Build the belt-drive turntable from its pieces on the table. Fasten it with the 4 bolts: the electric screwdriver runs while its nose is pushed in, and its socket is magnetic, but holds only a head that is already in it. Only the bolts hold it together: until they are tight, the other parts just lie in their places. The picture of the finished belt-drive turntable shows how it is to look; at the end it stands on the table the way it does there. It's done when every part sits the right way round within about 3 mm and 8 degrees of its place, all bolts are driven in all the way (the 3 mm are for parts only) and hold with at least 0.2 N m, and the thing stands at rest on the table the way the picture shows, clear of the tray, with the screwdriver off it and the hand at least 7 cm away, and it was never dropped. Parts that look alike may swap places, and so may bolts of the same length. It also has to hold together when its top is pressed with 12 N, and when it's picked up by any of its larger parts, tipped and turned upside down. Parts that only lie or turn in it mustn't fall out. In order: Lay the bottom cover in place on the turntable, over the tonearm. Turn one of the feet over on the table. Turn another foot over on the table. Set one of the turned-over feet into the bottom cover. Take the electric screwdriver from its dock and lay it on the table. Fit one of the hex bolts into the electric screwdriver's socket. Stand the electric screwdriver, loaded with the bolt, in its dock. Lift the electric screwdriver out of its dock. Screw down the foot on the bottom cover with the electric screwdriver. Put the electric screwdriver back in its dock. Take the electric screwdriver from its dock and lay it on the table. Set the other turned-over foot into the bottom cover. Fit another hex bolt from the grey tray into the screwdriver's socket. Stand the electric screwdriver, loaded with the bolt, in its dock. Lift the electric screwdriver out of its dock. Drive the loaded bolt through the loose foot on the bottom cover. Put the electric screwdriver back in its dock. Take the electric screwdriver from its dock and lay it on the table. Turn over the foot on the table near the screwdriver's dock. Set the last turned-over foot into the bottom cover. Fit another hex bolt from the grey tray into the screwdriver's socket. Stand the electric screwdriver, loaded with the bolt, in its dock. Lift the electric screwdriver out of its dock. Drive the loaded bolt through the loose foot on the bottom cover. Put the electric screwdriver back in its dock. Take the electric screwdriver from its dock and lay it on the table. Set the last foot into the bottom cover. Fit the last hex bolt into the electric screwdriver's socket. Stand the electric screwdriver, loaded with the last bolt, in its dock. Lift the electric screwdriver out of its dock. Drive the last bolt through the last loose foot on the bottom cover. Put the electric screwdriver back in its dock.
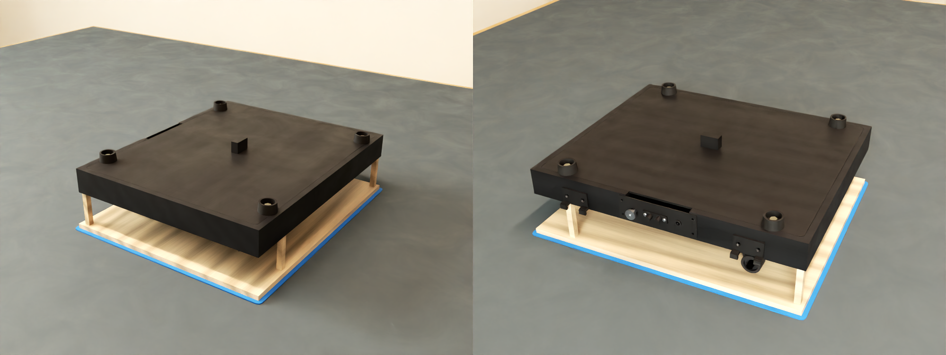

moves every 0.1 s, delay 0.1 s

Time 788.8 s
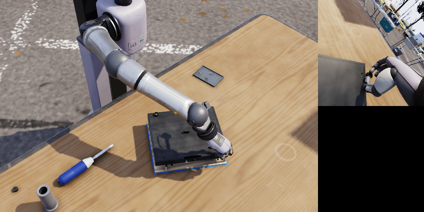C550 R554735397498600509588506452006t515525591i515551592m505536559r492534553e472678444

Rt500502499
hold
hold
hold
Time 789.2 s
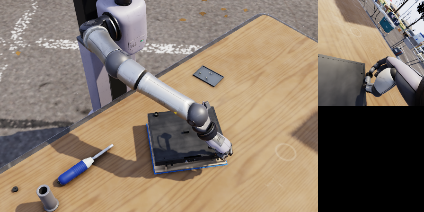C550 R554735397498600509588506452005t515525590i515551592m505536559r492534553e472678444

hold
Rt500501500
hold
hold
hold
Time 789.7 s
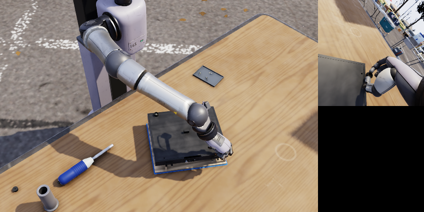C550 R554735397498600509588506452006t515525591i515551592m505536559r492534553e472678444

hold
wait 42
B498504500
B496510500
B496511500
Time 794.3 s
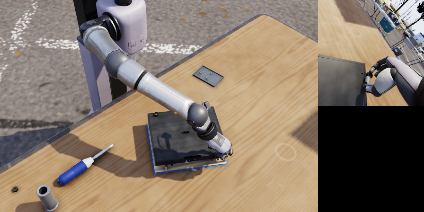C550 R555735398499600510588506452006t515525591i515551592m505536559r492534553e473678446

hold
hold
hold
hold
